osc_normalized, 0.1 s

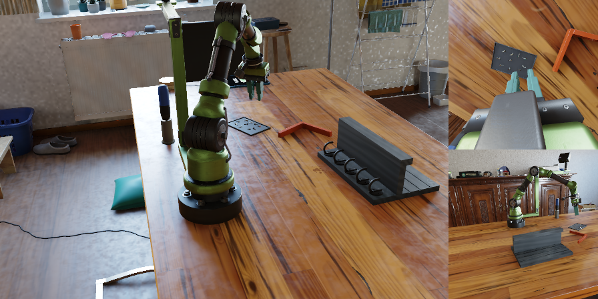R 259 454 893, 11 19 -98, 80 -59 -2, 20. Camera -171 -1057 1447, 18 88 -44, 97 -22 -4

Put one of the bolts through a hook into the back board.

[-0.032, 0.063, -0.035, -0.001, -0.021, 0.043, 0.57]
